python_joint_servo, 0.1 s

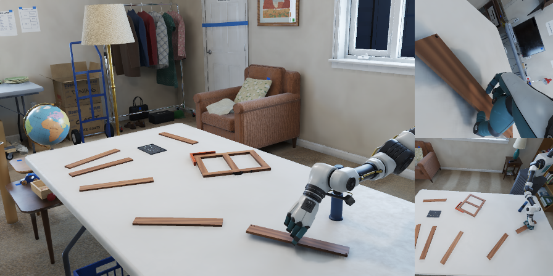R joints 46 34 51 26 -49 -32, 617 -598 9, 9 -37 -92, 99 8 6, 25, tips 16 19 107, 17 74 107, 6 45 63, -10 43 56, -22 42 51. Torso joints 259. Base. Camera 1713 -263 692, -83 -48 -29, -49 87 -4
arm.servo_j([0.799, 0.592, 0.883, 0.452, -0.857, -0.563])
arm.gripper.move(0.025)
arm.move_thumb(0.016, 0.019, 0.107)
arm.move_index(0.017, 0.074, 0.107)
arm.move_middle(0.006, 0.045, 0.063)
arm.move_ring(-0.010, 0.043, 0.056)
arm.move_little(-0.022, 0.042, 0.051)
torso.move(0.259)
base.move(0.000, 0.000, 0.000)

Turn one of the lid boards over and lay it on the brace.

arm.servo_j([0.794, 0.602, 0.925, 0.450, -0.892, -0.547])
arm.gripper.move(0.010)
arm.move_thumb(0.017, 0.031, 0.104)
arm.move_index(0.018, 0.063, 0.103)
arm.move_ring(-0.010, 0.042, 0.057)
arm.move_little(-0.021, 0.042, 0.051)
